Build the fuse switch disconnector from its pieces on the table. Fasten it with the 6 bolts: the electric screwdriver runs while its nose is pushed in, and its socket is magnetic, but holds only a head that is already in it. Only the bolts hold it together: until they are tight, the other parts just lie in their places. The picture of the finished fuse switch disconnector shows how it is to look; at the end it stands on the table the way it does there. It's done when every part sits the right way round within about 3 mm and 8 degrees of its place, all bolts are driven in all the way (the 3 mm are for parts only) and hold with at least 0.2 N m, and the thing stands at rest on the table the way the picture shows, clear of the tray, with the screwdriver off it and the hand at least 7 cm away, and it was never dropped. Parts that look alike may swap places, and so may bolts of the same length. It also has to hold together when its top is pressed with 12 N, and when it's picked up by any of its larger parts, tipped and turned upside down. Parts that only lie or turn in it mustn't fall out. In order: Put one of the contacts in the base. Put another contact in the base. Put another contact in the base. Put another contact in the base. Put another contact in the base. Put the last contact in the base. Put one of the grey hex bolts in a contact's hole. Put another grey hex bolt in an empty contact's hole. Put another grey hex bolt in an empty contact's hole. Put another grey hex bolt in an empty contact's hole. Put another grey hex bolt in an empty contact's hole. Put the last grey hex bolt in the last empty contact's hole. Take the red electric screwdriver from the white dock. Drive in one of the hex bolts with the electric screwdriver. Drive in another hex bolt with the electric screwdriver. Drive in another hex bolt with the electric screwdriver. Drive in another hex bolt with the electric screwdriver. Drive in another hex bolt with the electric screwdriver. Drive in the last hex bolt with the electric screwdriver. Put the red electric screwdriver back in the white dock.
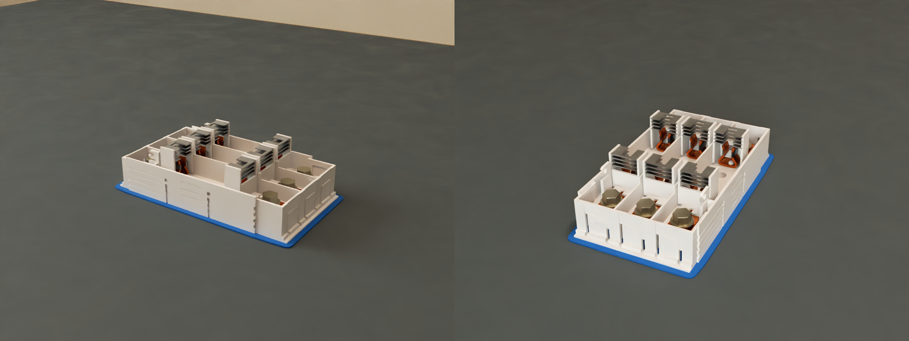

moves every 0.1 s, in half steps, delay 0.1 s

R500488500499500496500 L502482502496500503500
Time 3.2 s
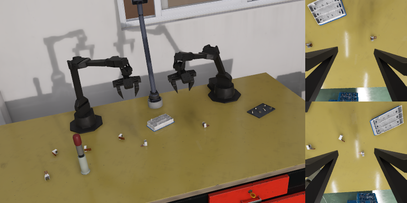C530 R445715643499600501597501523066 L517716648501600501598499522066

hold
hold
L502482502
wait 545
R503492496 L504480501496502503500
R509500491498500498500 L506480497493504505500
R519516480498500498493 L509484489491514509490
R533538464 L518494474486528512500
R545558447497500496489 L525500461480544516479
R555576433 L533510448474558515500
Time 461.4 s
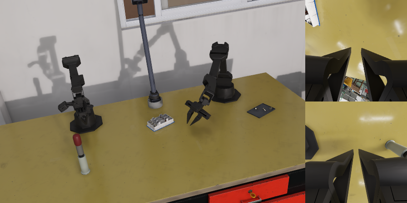C530 R384733614498600500529500404009 L524755625445581480577541452018

L640468476521424513500
L639470486521424513500
L640472492518424514500
L639474498516424514500
L638474506516424516500
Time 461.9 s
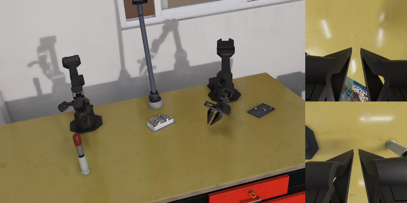C530 R384733614498600500529500404009 L553755621453582469585552508015

L633474513516424516504
L630476521516424518500
L628478527514424518500
L625482531514424518500
L622484538512424518500
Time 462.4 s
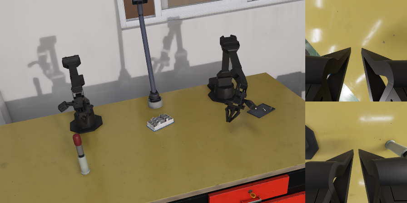C530 R384733614498600500529500404009 L580755624463583459559555559019

L617486544512424520500
L612488551510424519500
L610490555510424519503
L603490560507422521500
L599490563507422521500
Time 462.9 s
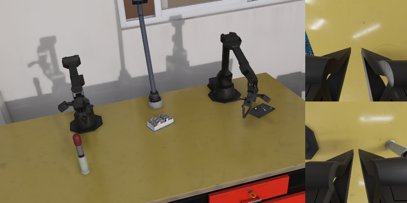C530 R384733614498600500529500404009 L604756633475585453510551586020

L592492565505422521495
L588494568505424521500
L581496571505424521500
L579498577503424521500
L572498580503422521500
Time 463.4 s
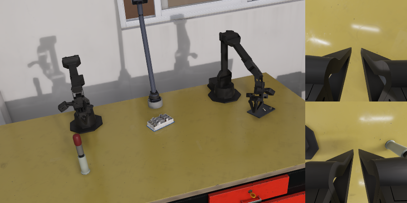C530 R384733614498600500529500404009 L622758647488586450454540579017

L566500583501422520500
L560502582499422520504
L556504584499424520500
L549504585497422522500
L545506589497422522500
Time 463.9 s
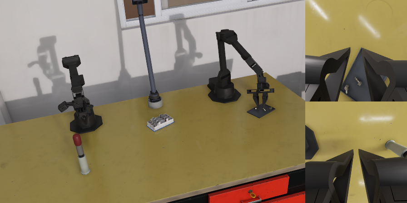C530 R384733614498600500529500404009 L635761664501587450413526542021

L537506588495422520500
L531508585495424520500
L524508578496430518503
L519508567496440514500
L514504548497458510495
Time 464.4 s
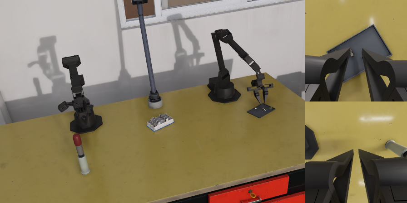C530 R384733614498600500529500404009 L642764682513588454401509489023

L508500529497476504500
L506496515498488500500
L503494506
hold
hold
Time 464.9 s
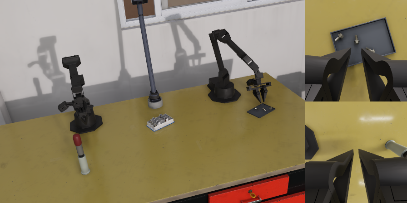C530 R384733614498600500529500404009 L644766688517588456405503470018

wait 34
L504496499
L503502496498498500500
L501512492498494500500
L502524486500492502500
L503532480500488502500
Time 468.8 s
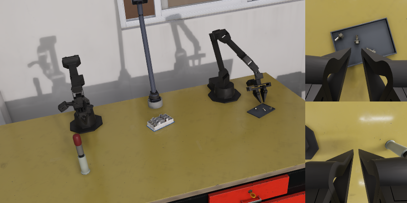C530 R384733614498600500529500404009 L644767688518588456405503469018

L503534478500486502500
L502532482500488500500
L502526488
L501520492500494500500
L501516496
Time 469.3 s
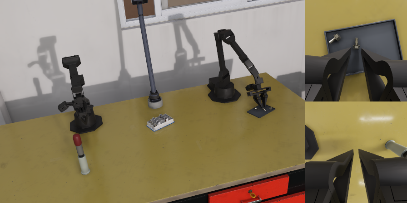C530 R384733614498600500529500404009 L644773684520588458407503462018

L500512498
L500510500
L500508500
hold
L500506502
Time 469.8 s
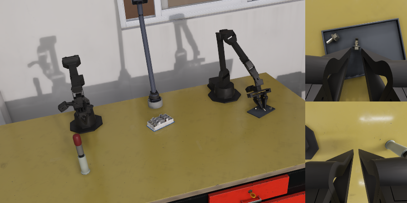C530 R384733614498600500529500404009 L644775684520588458408503461018

hold
hold
hold
L497506504502500500500
hold
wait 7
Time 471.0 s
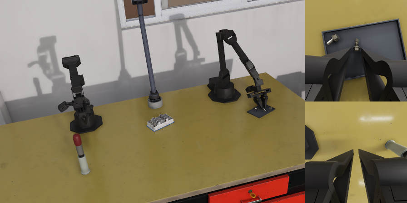C530 R384733614498600500529500404009 L645775684521588457408503461018

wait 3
L498504502
L500498500500500500500
L503492496496500497500
L507486495
L509482493497500496500
L504482499496498497500
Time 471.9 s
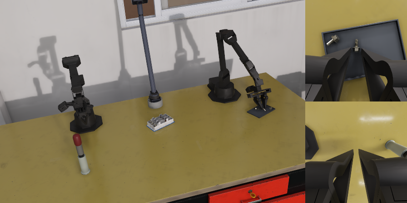C530 R384733614498600500529500404009 L645775684521588457408503462018

L502484500498500498500
L500488502
L499494504500500500500
L499500504
L499506504500498500500
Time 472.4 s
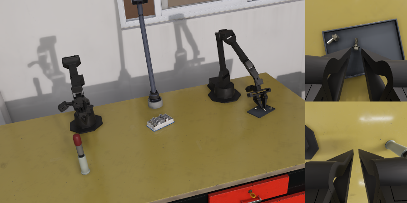C530 R384733614498600500529500404009 L644774684520588457408503462018

L500508502
L502508502
hold
hold
hold
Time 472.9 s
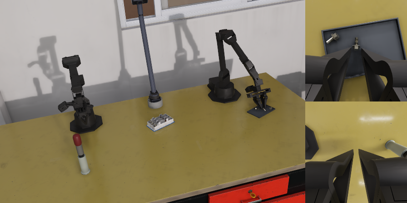C530 R384733614498600500529500404009 L644775684521588457408503461018

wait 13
L500504502502500500482
hold
hold
L494504499502500502500
L496502497
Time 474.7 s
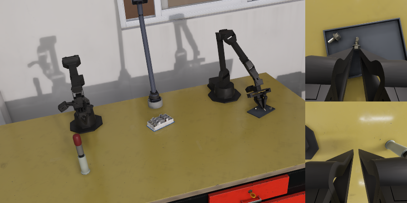C530 R384733614498600500529500404009 L645775685522588458408504461010

L501490492498502500500
L506478489494502497500
L506464487493504495500
L508452487
L511444489
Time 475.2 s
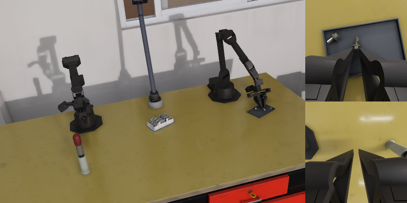C530 R384733614498600500529500404009 L644774684521588457408503461010

L511446491
L511454493
L511466493
L511474493
hold
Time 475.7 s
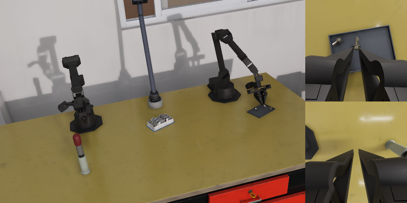C530 R384733614498600500529500404009 L644768684521587456408503462010

hold
hold
hold
hold
hold
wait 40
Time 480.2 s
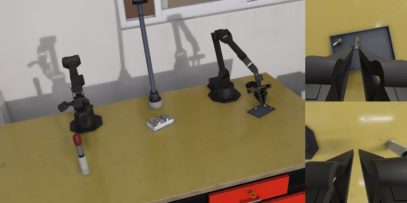C530 R384733614498600500529500404009 L644767684521587456408503462010

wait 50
L507488493496500497500
L502492488498504498500
L491496477502514498500
L474496452506532499500
L453494429513552496500
L433492411515568494500
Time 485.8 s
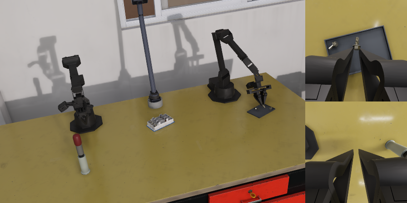C530 R384733614498600500529500404009 L642767680517588456404504471010

L416490402517578490500
L406492403520580488500
L397492408520582486500
L390492415518582484500
L385492422518582482500
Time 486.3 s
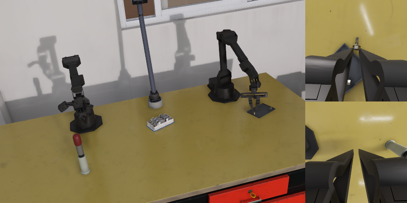C530 R384733614498600500529500404009 L623768663500594465404509525010

L380492430517582478500
L377490435515582476500
L372490443514582474500
L368490448512580471500
L363488456510580467500
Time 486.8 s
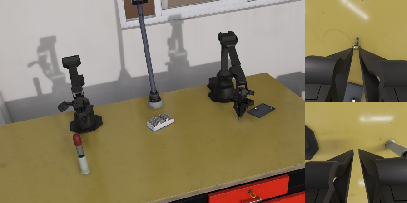C530 R384733614498600500529500404009 L597768651498598479435515574010

L358486461506578467500
L355484469502576466500
L354482475500572466500
L355480483496570465500
L354478491492566467500
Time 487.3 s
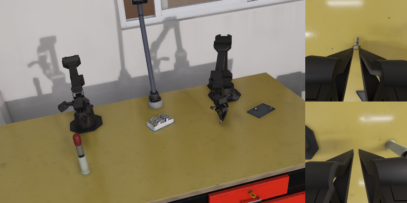C530 R384733614498600500529500404009 L568767646511598483487519597010

L355476499490564468500
L354474507486560470500
L355472515484558472500
L356470523481556473500
L359468532481554475500
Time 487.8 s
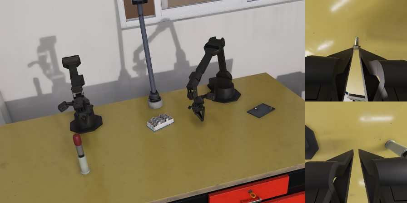C530 R384733614498600500529500404009 L540765648522593470533522592010

L360466540479550477500
L361464546476548481500
L364462555474546482500
L367462561474546484500
L377466563476542487500
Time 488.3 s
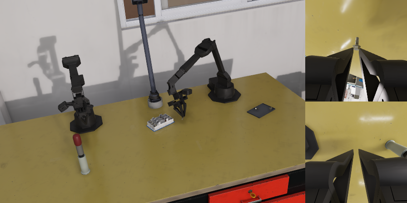C530 R384733614498600500529500404009 L513761659523584450566524571010

L396476557479534491500
L421492546483526494500
L452514528488516496500
L474524513
L488520500496504501500
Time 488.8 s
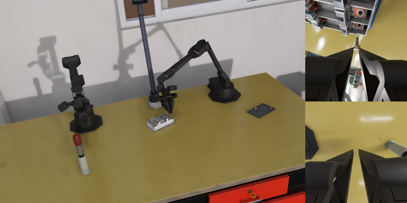C530 R384733614498600500529500404009 L496761670517576438581525553010

L494512497
hold
hold
hold
hold
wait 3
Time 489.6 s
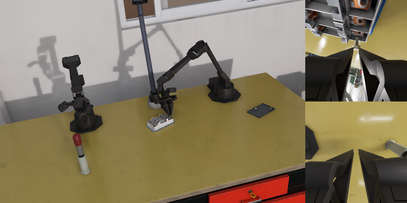C530 R384733614498600500529500404009 L495764670517576437581525552010

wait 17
L496494497
L496496497
L496500497
L496504497
L496506499
L496506499
L496506499
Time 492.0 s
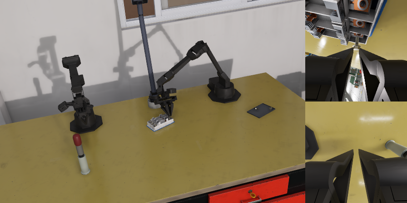C530 R384733614498600500529500404009 L495765670517576437581526552010

L496504499
L498502502
L498500502
L500500502
hold
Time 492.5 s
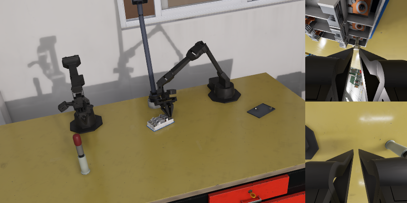C530 R384733614498600500529500404009 L495767670517575436581526552010

L502502500
hold
L502502502
hold
hold
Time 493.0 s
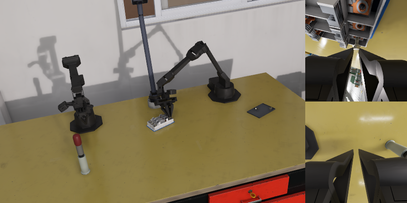C530 R384733614498600500529500404009 L495767669516575436582526551009

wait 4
L502500502
L500490500500500502500
L496476497497500506500
L496470497
L498468500
L498468502
L497470504
L497480506
L497494506499500504500
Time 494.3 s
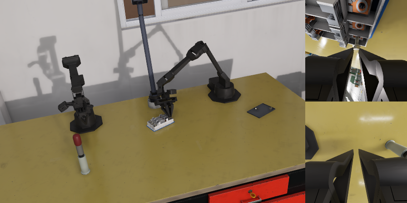C530 R384733614498600500529500404009 L495767670516575436582526551009

L497498504500500502500
L496498501498502502500
L498498500
hold
hold
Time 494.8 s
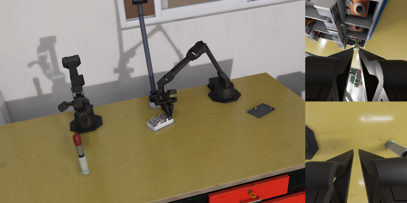C530 R384733614498600500529500404009 L495768670516575436581527552009

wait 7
L498494498
L497490496498500502500
L495488493498500500500
L493488493498500498500
L493488495499500494500
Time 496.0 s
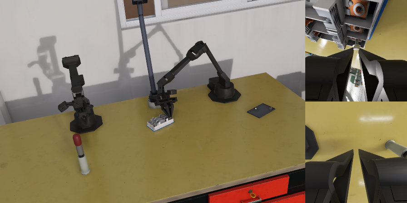C530 R384733614498600500529500404009 L496768670516575435581527551009

L491490495499500492500
L490490497499500492500
L488490496499500490500
L488490496497500490500
L488490496496500487500
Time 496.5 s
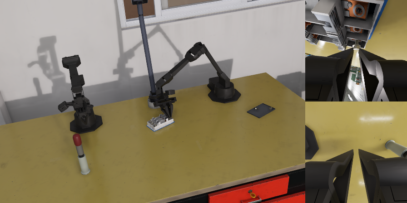C530 R384733614498600500529500404009 L495768670521574436583521551009

L488490496496500487500
L488492496496500487500
L488490496495500489500
L488490496495500491500
L488488496495502493500
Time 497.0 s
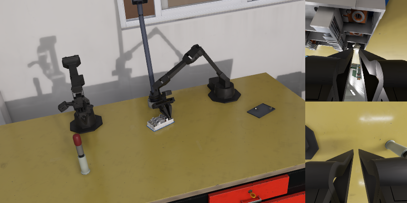C530 R384733614498600500529500404009 L495769670529570435585512552009

L488488496497502496500
hold
hold
hold
hold
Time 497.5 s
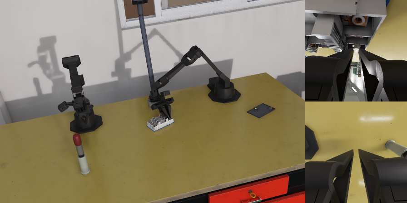C530 R384733614498600500529500404009 L494770670532568435586509551009

hold
hold
hold
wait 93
L492486497497500504515
L492486497497500504505
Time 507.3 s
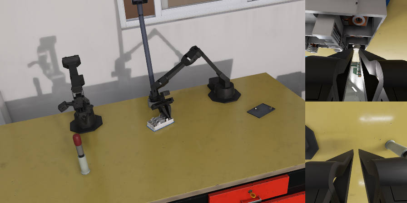C530 R384733614498600500529500404009 L494770670533568434586508551009

hold
L491480495497500506500
L489468494497500508500
L491456493
L491442491
